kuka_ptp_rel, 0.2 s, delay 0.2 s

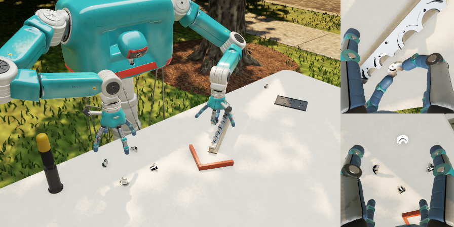R joints 63 61 -79 128 72 -79 -8, 331 -221 128, 0 0 -100, 0 100 0, 126, tips 0 -73 123, 72 0 123, 0 72 123, -72 0 123. L joints 34 50 -57 113 -126 87 2, 355 244 33, 0 0 -100, 49 -87 0, 26, tips 0 20 111, 79 0 121, 0 -20 111, -85 0 118. Torso joints 486. Base. Camera 1071 -571 734, -67 53 -53, 62 79 0

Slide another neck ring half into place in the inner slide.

L: PTP_REL {A1 -1.12, A2 1.98, A3 0.41, A4 1.03, A5 0.29, A6 -0.99, A7 -0.67}
L: GRIP(10.7)
L: SET_ring({ring_x 1.1, ring_y 0.0, ring_z 0.5})
